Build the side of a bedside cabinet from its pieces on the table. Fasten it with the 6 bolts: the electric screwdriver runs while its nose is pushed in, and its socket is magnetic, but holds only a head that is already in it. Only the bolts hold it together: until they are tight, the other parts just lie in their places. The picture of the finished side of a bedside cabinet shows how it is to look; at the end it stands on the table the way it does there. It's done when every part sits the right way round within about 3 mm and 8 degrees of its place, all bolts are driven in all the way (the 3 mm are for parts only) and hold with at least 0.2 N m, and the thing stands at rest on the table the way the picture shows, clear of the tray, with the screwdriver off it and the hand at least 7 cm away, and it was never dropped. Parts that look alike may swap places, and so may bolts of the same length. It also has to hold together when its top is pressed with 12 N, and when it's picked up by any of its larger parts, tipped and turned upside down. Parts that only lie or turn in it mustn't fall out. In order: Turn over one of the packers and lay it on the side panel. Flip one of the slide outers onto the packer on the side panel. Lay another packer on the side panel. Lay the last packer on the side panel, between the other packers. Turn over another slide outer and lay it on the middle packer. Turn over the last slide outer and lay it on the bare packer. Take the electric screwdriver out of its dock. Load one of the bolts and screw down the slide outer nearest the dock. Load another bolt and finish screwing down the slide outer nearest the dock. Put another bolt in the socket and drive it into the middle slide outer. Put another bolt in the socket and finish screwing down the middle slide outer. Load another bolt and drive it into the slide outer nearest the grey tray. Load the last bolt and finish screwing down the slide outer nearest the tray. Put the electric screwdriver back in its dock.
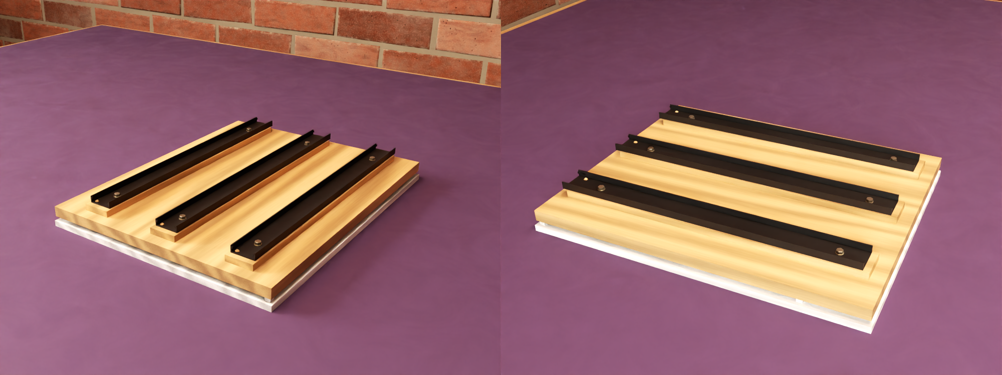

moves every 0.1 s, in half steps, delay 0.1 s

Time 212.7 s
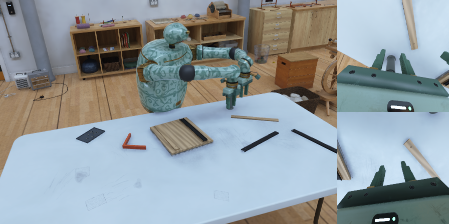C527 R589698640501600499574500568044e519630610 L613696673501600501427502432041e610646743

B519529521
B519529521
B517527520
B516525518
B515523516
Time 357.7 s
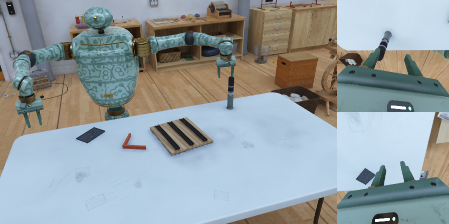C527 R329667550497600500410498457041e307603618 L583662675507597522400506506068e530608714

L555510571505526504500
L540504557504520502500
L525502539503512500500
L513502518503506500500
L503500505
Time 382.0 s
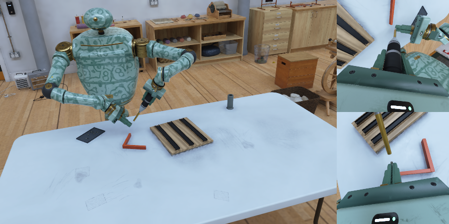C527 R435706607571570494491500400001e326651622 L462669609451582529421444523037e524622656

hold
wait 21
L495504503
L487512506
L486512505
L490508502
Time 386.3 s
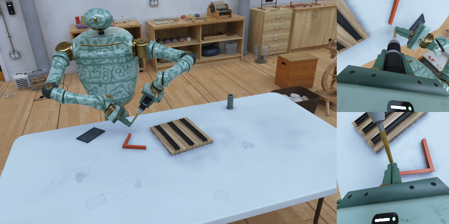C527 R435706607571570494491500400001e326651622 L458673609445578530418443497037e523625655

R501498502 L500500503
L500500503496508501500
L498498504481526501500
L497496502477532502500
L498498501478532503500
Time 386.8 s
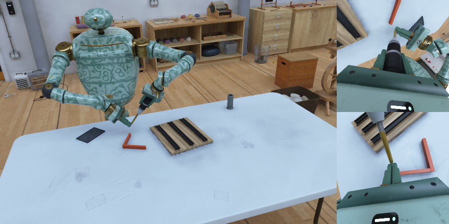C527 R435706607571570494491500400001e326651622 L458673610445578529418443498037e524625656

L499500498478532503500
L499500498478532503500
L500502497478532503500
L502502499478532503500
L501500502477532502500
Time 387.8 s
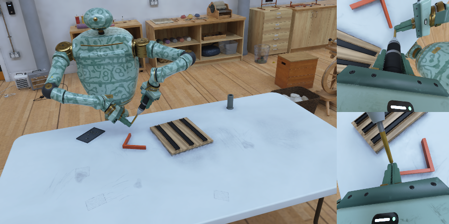C527 R435706607571570494491500400001e326651622 L459674609460589523439455565037e523623654

L500498500478530503500
L500498500478530503500
L499498498478532503500
L499498498484526501500
hold
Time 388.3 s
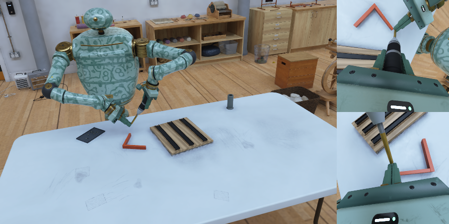C527 R435706607571570494491500400001e326651622 L459675608464592516462470588037e524623655

L500498503498502501500
hold
hold
Le497524500
hold
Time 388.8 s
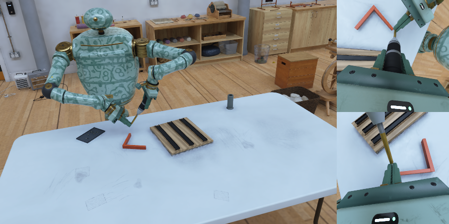C527 R435706607571570494492500400001e326651622 L459675608465592515464472589037e524622656

hold
hold
hold
hold
hold
hold
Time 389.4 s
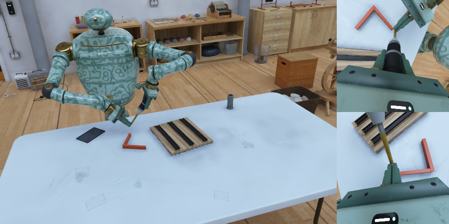C527 R435706607571570494492500400001e326651622 L459675608465592515464472589037e524625656

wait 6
R501500502500500500514
R501500502500500500511
hold
R498500501 L500496500
R494496502 L502494499
R490490502 L504492499
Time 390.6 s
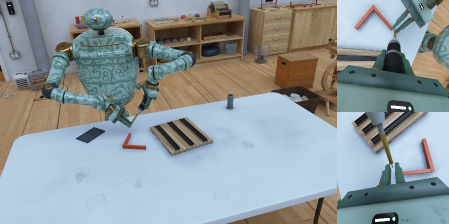C527 R435706607571570494492500400012e326651622 L459675608465592515465471589037e524626656

R475484503501502502500 L507486500
R456478507507508507500 L511480502
R434480510516518516503 L523476498502496499500
R413490512526528526500 L540472494504492495500
R400498514532538531494 L561472489506484488500
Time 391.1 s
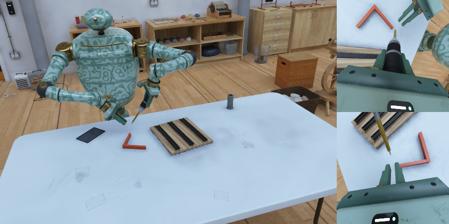C527 R426702609566574493485505401015e318648621 L462672608465592515463471589037e525624657

R394504516532544536500e453462499 L579476481510478483500
R392508520532548539500 L589480477513472481500
R393512519529550538500 L593484476514470478500
R392518520525552539500 L598488476510470476500
R389522519521552541500 L601490473510468476500
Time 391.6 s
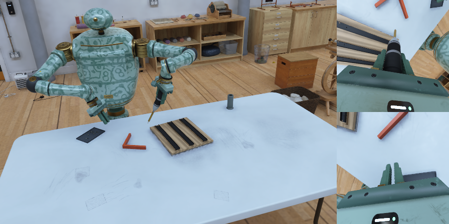C527 R397704613537593496443519420009e306640622 L483666603475595519441470575037e526619658

R392526520516552540500 L603494472510468476500
R399530517512548538500 L604496471509468474500
R419532513509540530500 L604500474507468475500
R444536510505528521500 L602502475506468474500
R469534505502514513500 L602506475505468472500
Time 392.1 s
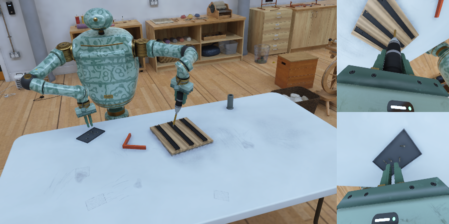C527 R370710618504600500410504456009e299637624 L511665596490597522417480552037e524615655

R488526501 L598508476503468473500
R497514500 L587516478501472477500
R498504501 L571524482502480482500
R498500501500502500500 L546528489501486487500
L523528494
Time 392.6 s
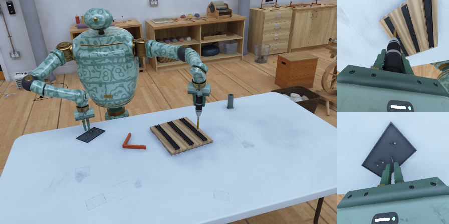C527 R366716619498600501408499461009e299640625 L535670590504597525404497527037e519615646

L506522498499498496500
L498514501
L498504501
hold
hold
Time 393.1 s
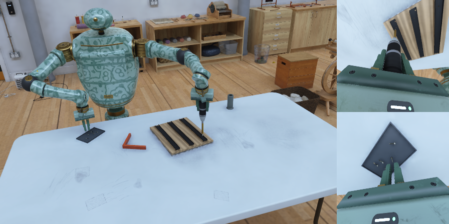C527 R366716619498600501407499462009e299640625 L538676589506596526403500524037e517618644

hold
hold
hold
hold
hold
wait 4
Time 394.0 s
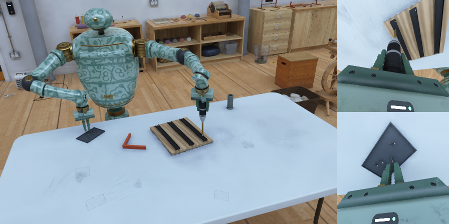C527 R366716619498600501407499462009e299640625 L538676589506596526403500524037e517618644

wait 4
L498498501
L496502498
L498506497
L499506498
L499502498
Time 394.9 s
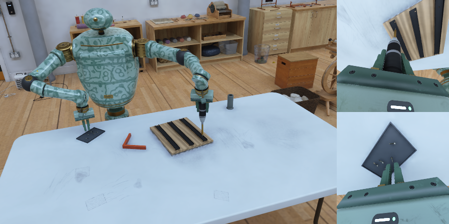C527 R366716619498600501407499462009e299640625 L538677588506596526403500524037e517618644

L498500501
L498500501
L500500503
L498500501
hold
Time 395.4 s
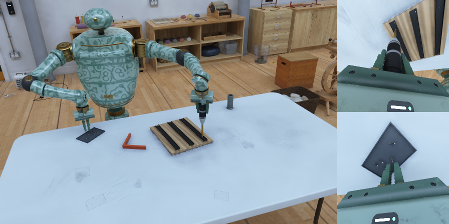C527 R366716619498600501407499462009e299640625 L538678588506596526403500524037e517619644

L498498501
hold
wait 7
L500498500
L500502500
L498506501
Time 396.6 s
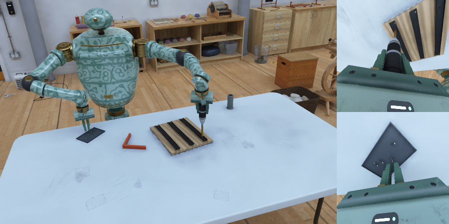C527 R366716619498600501407499462009e299640625 L538679588506596526403500524037e516619643

L498506501
L501506502
L501506502
L498508501
hold
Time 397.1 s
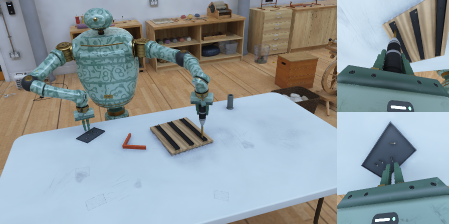C527 R366716619499600501407499462009e299640625 L537681588506597525403500524037e516620643

L500504500
hold
L501506502
hold
L501506502
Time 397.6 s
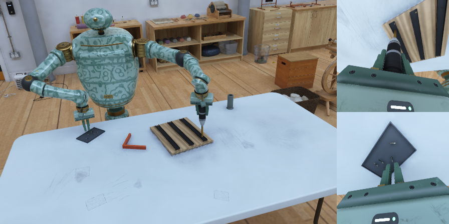C527 R366716619499600501407499462009e299640625 L537681588507596526403500524037e516621643

hold
hold
L501506502
hold
hold
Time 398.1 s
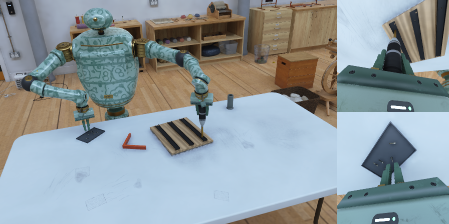C527 R366716619499600501407499462009e299640625 L537681588506596525403500524037e516621643

hold
hold
Le500490500
L500506500
hold
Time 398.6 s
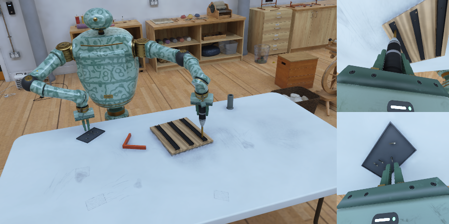C527 R366716619499600501407499462009e299640625 L537682588506597525403500524037e516620643

hold
L501506502
hold
hold
L500508500
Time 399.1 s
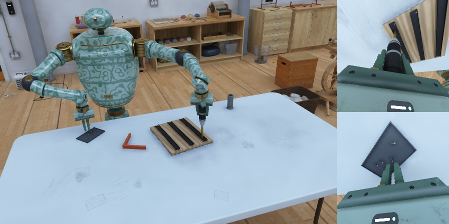C527 R366716619499600501407499462009e299640625 L537682588506597525403500524037e516619643

hold
hold
hold
hold
hold
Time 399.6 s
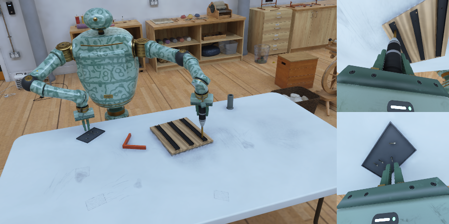C527 R366716619499600501407499462009e299640625 L537682588506596526403500524037e516620643

L501508502
hold
hold
hold
hold
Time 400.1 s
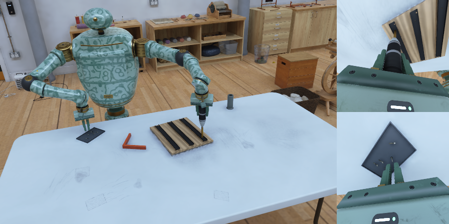C527 R366716619499600501407499462009e299640625 L537682588506596525403500524037e516620643

hold
hold
L500508500
hold
hold
